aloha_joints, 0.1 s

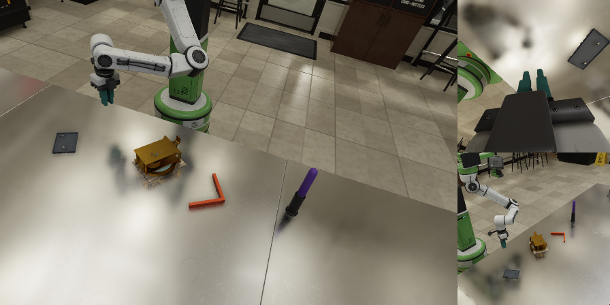R joints -64 52 97 117 -53 -99 -120, 672 -41 134, 2 -3 -100, 93 -36 3, 16. Torso joints 507. Base. Camera 1498 596 846, -73 -10 -68, -28 94 17
[-1.116, 0.904, 1.687, 2.042, -0.922, -1.735, -2.100, 0.17, 0.507, 0.000, 0.000, 0.000]

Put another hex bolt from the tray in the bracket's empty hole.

[-1.061, 0.827, 1.605, 1.913, -0.855, -1.689, -2.253, 0.13, 0.507, 0.000, 0.000, 0.000]
